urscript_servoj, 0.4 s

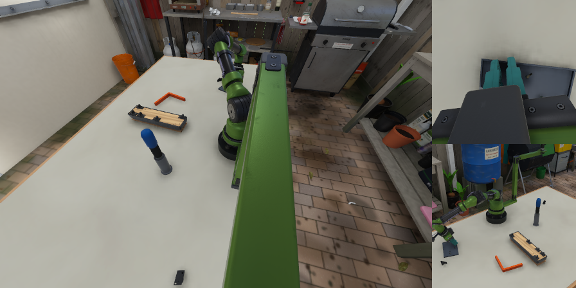R joints 56 63 -47 73 6 110 134, 83 -423 22, 5 47 -88, 99 -11 0, 13. Camera -3 427 540, 14 -60 -78, -97 -23 0
servoj([0.9771, 1.1065, -0.8276, 1.2809, 0.1088, 1.9281, 2.3350])
rq_move(221)

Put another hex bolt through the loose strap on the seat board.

servoj([0.9769, 1.1115, -0.8281, 1.2779, 0.1147, 1.9228, 2.3389])
rq_move(232)
